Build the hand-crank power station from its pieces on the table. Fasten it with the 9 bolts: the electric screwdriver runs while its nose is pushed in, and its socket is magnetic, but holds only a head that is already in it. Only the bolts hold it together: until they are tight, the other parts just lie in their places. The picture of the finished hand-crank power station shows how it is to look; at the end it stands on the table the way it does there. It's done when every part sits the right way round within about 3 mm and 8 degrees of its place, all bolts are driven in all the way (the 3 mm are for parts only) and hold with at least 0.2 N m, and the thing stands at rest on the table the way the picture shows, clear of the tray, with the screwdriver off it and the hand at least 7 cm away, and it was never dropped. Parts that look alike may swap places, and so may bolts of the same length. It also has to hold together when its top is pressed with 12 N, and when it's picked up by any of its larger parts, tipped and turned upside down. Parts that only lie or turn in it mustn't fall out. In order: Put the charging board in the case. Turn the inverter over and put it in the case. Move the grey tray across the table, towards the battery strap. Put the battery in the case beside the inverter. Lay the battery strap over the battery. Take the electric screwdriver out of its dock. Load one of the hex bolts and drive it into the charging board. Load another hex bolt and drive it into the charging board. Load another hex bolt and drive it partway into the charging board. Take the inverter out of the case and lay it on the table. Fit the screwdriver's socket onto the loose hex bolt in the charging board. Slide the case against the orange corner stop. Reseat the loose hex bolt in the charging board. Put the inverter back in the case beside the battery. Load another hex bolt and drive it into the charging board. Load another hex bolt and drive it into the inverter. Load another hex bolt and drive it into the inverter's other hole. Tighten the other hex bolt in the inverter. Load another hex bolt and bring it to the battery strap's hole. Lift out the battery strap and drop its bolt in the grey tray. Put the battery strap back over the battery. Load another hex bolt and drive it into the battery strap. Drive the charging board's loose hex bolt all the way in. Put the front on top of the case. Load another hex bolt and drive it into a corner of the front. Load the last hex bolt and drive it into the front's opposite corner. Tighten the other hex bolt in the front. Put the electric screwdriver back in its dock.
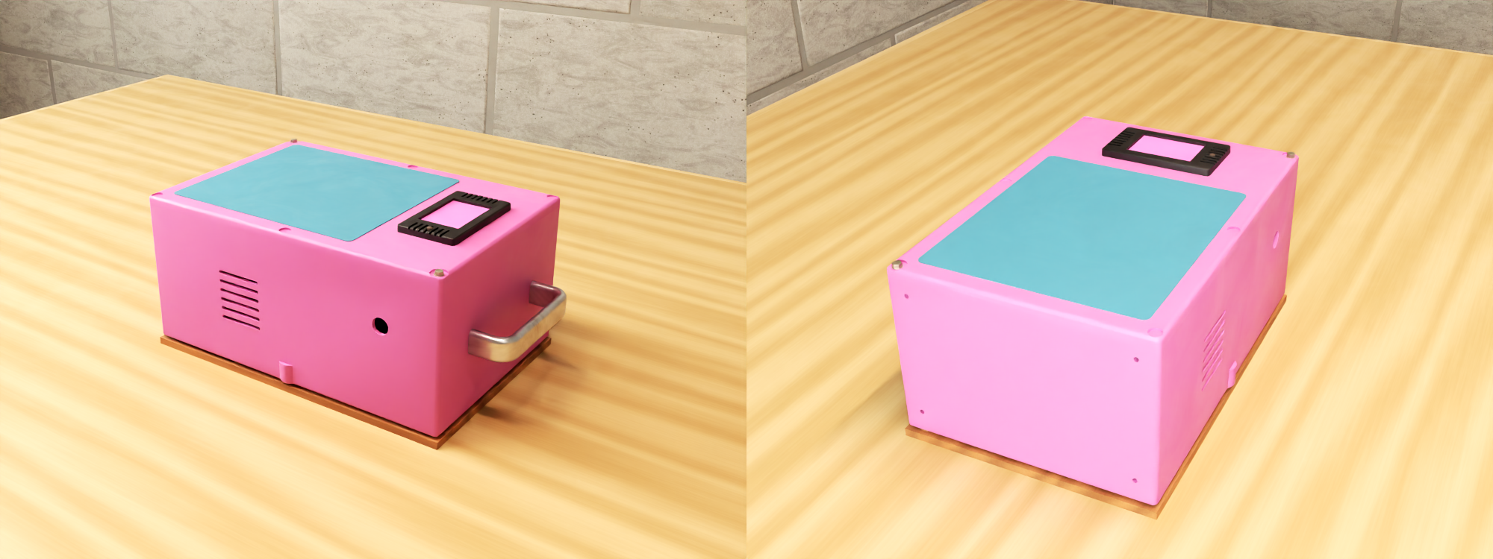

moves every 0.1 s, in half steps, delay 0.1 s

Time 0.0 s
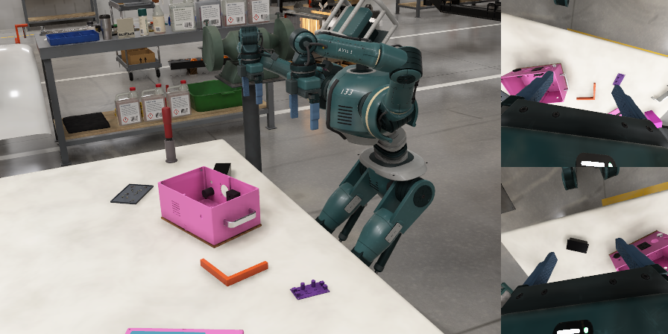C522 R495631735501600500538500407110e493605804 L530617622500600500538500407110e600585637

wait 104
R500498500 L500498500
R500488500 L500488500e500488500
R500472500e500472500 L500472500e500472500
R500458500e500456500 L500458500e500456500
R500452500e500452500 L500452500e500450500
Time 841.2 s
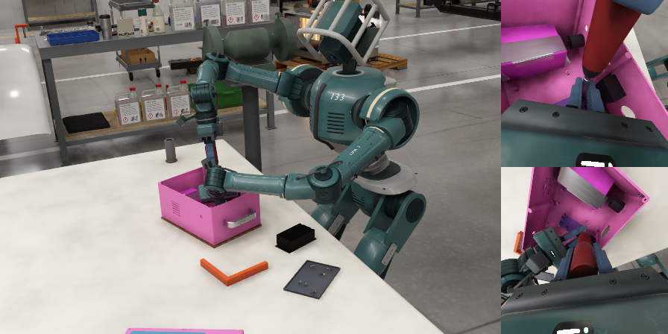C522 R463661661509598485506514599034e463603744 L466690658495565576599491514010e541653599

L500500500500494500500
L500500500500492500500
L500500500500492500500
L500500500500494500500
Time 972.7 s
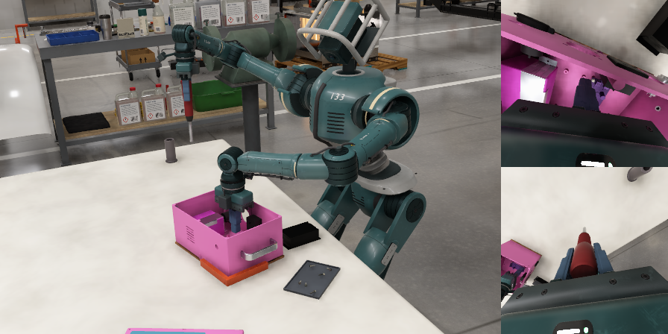C522 R439626728498600500505500600034e477601786 L480694614500600501573501431000e549635585

L500520500
L500514502
L500508500
L500504500
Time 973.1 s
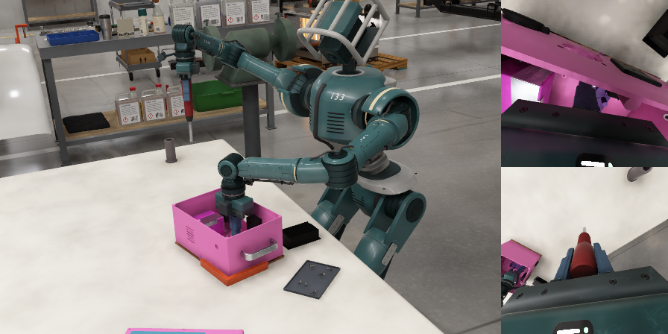C522 R439626728498600500505500600034e477601786 L480698614500600501572501431000e549637585

hold
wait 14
L502500498498502498500
hold
L502500498
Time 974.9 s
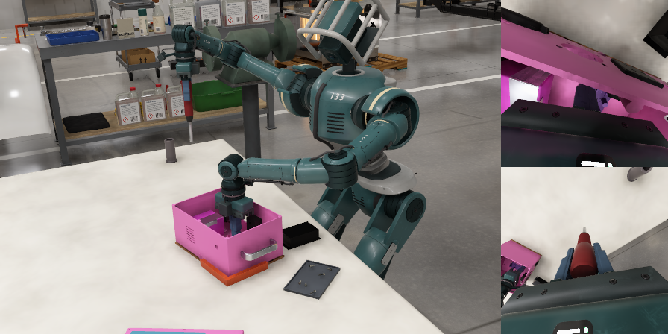C522 R439626728498600500505500600034e477601786 L480699614500600501572500431000e549637586

hold
L502500496
hold
L502500498
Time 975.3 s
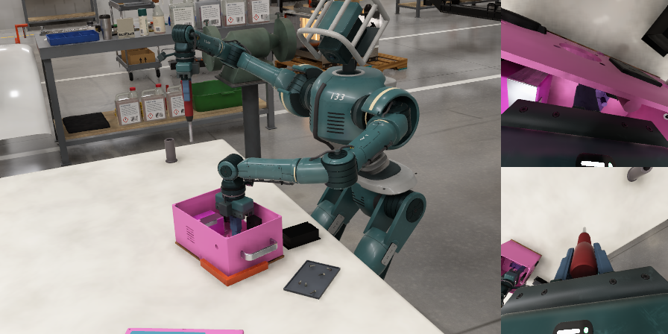C522 R439626728498600500505500600034e477601786 L480699613501600500572500430000e549637585

L502500498
L504500498
L504500498
L502500498
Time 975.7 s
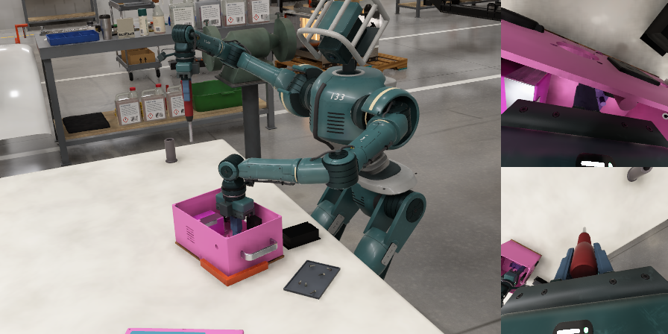C522 R439626728498600500505500600034e477601786 L480699613501600500572500430000e549637585

hold
L502500498
hold
hold
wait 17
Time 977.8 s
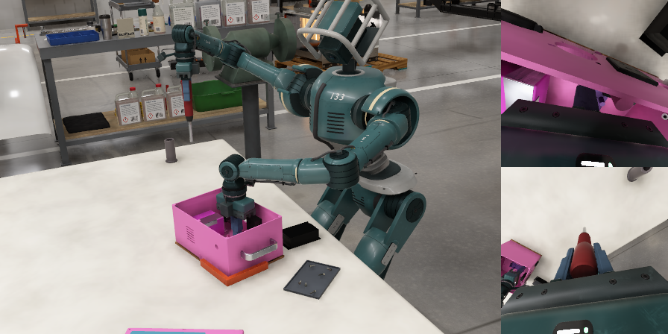C522 R439626728498600500505500600034e477601786 L481699613500600500572500430000e550637585

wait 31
L504500496
L506500494
hold
hold
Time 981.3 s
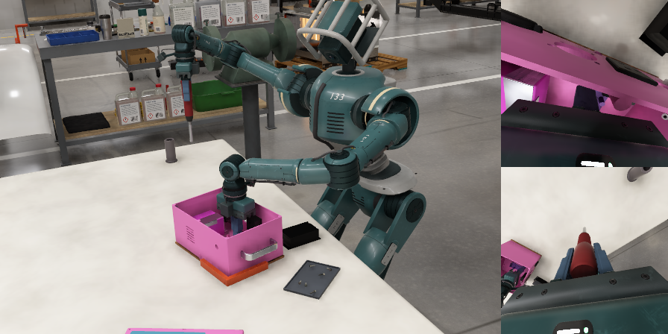C522 R439626728498600500505500600034e477601786 L481699613500600501572501430000e550637585

hold
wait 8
L508502492
hold
hold
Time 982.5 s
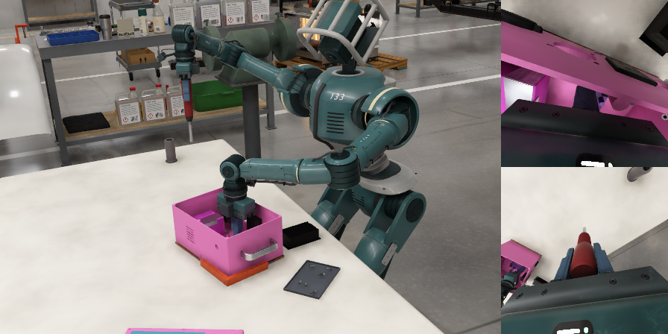C522 R439626728498600500505500600034e477601786 L481699613499600501572501430000e551637584

L508502492
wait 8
L508502490
L510502488
hold
hold
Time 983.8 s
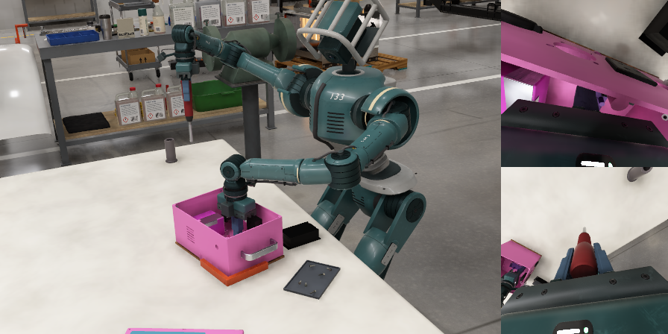C522 R439626728498600500505500600034e477601786 L481698613499600501572501430000e551637584

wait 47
L510502488
L513502486
L513502486496498496500
hold
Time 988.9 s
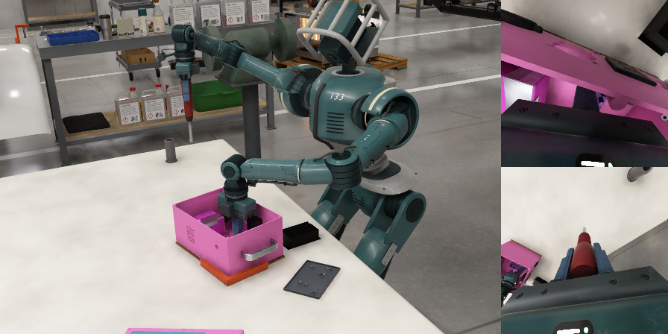C522 R439627728498600500505500600034e477601786 L481698612499600502571502430000e551637584

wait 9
L511504486
L513504484
L513504482496498496500
hold
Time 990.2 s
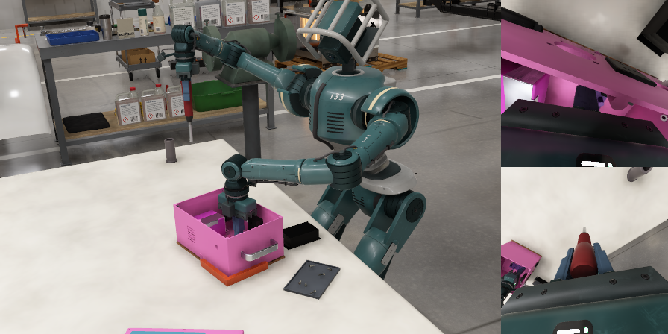C522 R439627728498600500505500600034e477601786 L482698612499600501572502430000e552637583

hold
L511504484
hold
hold
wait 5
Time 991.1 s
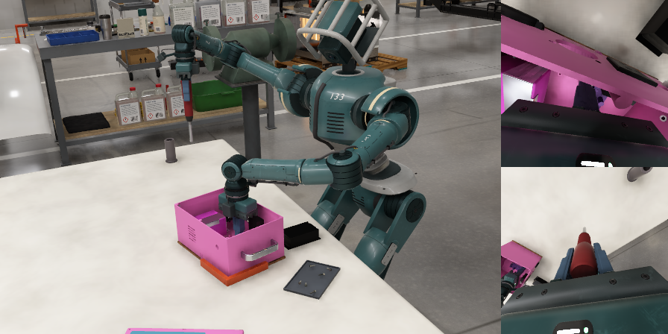C522 R439626728498600500505500600034e477601786 L482698612500600501572501431000e552637583

L511504484
L513506482
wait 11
L515506481494498494500
L517508481
hold
L515508481
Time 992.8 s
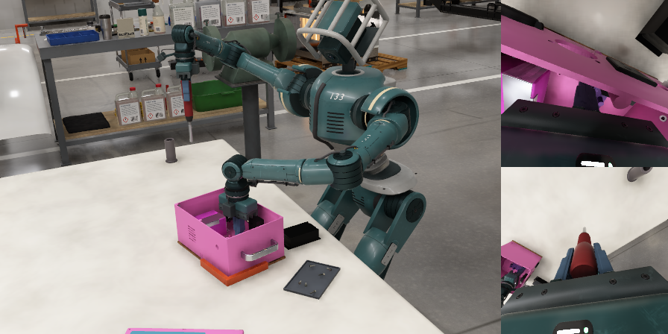C522 R439627728498600500505500600034e477601786 L482698612499600501572501431000e552637583

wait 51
L517508479494498494500
L519510477
hold
L519510477
hold
hold
hold
hold
hold
hold
hold
hold
hold
L521510475492498492500
hold
L523510473
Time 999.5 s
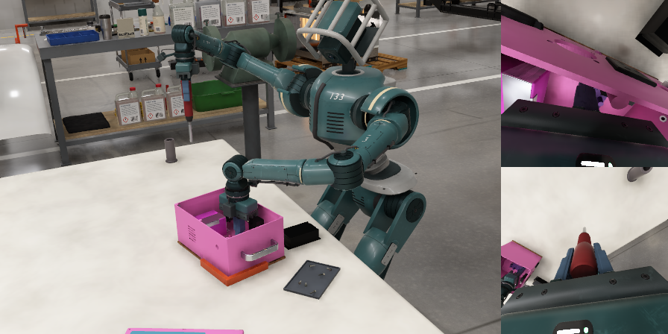C522 R439627728498600500505501600034e477601786 L482699612499600501572502431000e552637583

hold
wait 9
L523512471490496490500
L525512471
L527512469
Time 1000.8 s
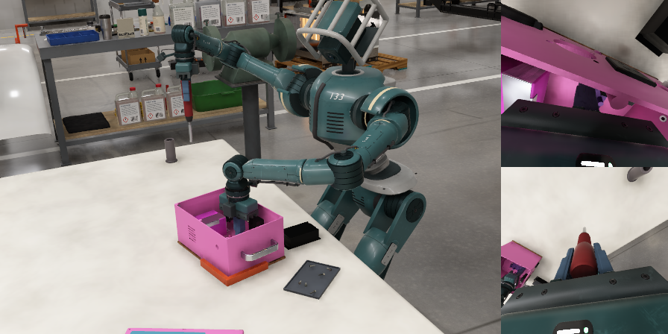C522 R438627728498600500505501600034e477601786 L482699612499600501572502431000e552637583

hold
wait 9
L527512469
L529514467490496488500
hold
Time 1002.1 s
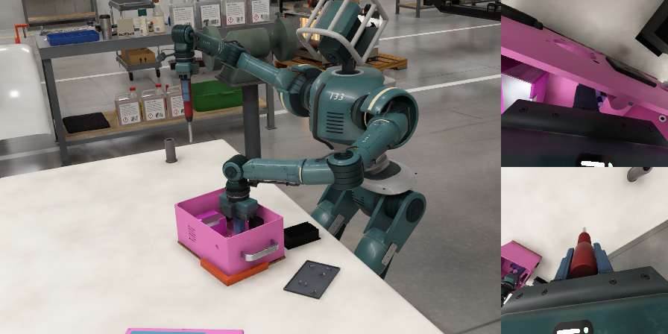C522 R438627728499600500505501600034e477601786 L482699612499600501572502431000e553637583

hold
L529514467
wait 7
L531514465
hold
L533514463490498488500
hold
hold
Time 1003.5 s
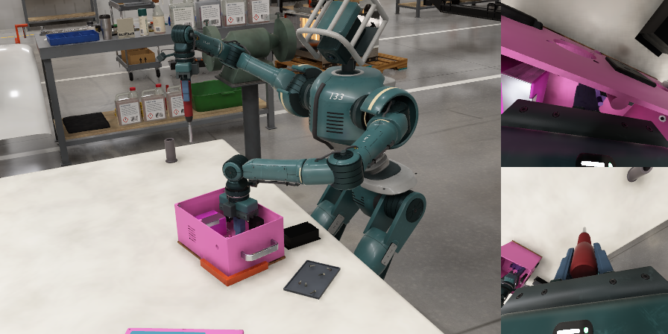C522 R438627728499600499505501600034e477601786 L482699612499600501572501430000e553637583

hold
hold
hold
hold
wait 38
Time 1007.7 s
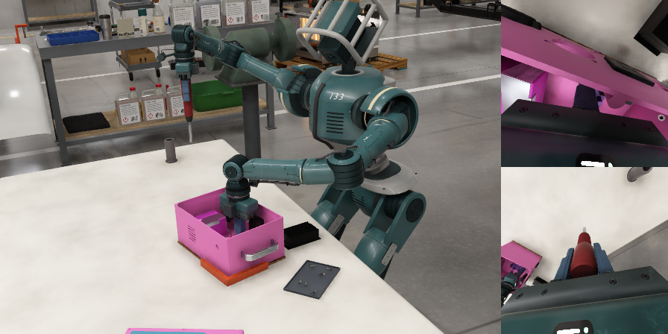C522 R438627728499600499505501600034e477601786 L483698612499600501572501430000e553637583

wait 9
L533516463
L533518463493496486500
hold
L533518463
L531524467490496488500
hold
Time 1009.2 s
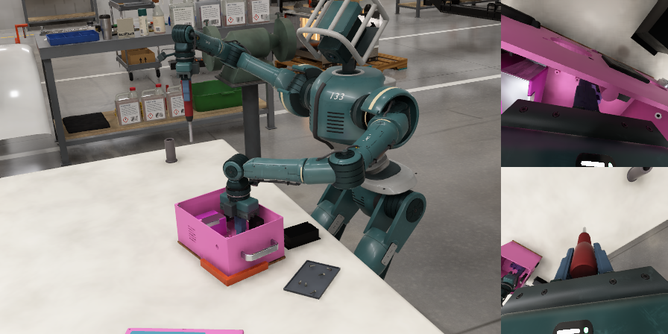C522 R439627728498600499505501600034e477601786 L483698611500600501572501431000e553637582

hold
hold
hold
hold
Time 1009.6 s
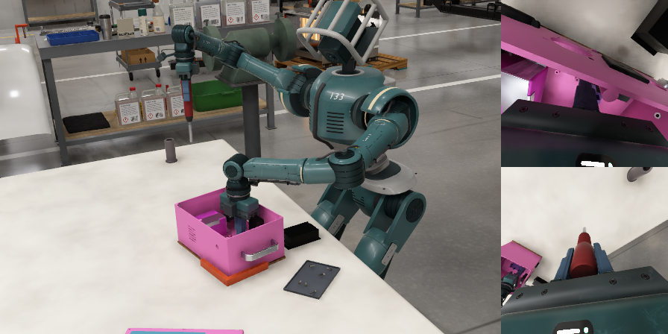C522 R438627728498600499505501600034e477601786 L483698611500600501572501431000e553637582

hold
hold
hold
hold
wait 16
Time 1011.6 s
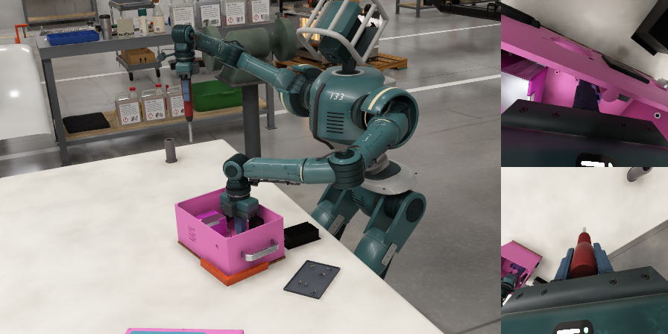C522 R439627728498600499505501600034e477601786 L483698611500600501572501431000e553637582

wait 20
L527524469
L525522473492498490500
L521522479
L517520483494500492500
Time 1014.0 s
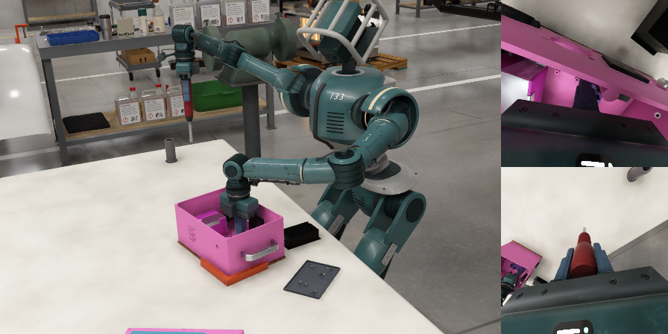C522 R439627728498600499505501600034e477601786 L483698611500600501572501431000e553637582

L510518488494502494500
L506514492
L504512496496502496500
L500510502498502498500
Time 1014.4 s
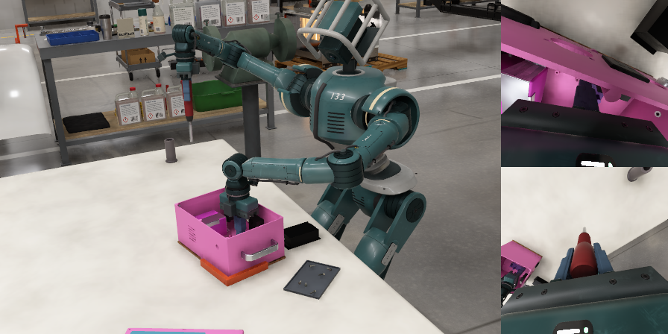C522 R439626728498600500505500600034e477601786 L483697611501600499571499430000e552637583

L496508506500502500500
L492508510502502500500
L492508512502502502500
hold
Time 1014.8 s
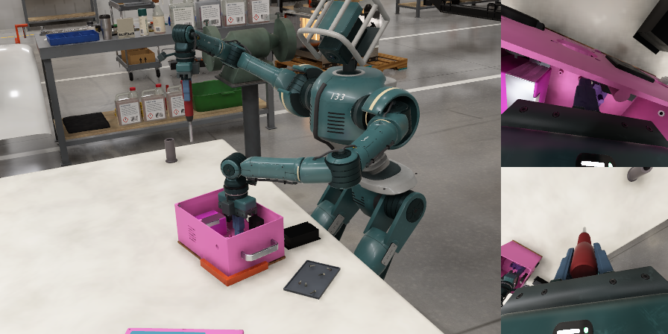C522 R439626728498600500505500600034e477601786 L482697612501600500571500429000e551637584

hold
hold
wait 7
L500498500
L500492500
